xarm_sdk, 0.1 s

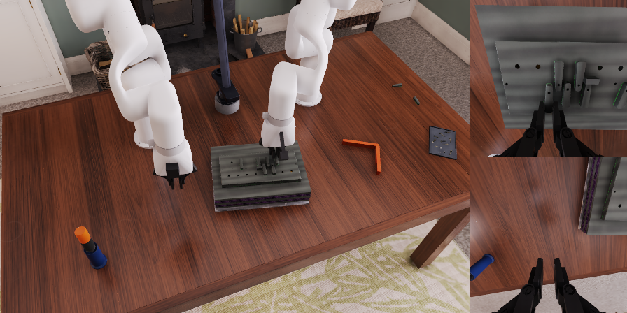R 443 -310 962, 0 -1 -100, 24 97 -1, 16. L 380 35 884, 0 0 -100, -24 -97 0, 11. Camera 1114 -387 1861, -60 23 -77, 35 94 1
right.set_servo_cartesian([443.5, -309.9, 962.4, -179.5, 0.4, 166.4])
right.set_gripper_position(154)
left.set_servo_cartesian([379.5, 34.8, 884.1, -179.8, 0.3, -13.8])
left.set_gripper_position(106)

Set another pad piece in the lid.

right.set_servo_cartesian([443.4, -310.0, 962.4, -179.5, 0.4, 166.4])
left.set_servo_cartesian([378.1, 36.3, 883.0, -179.7, 0.8, -13.3])
left.set_gripper_position(0)
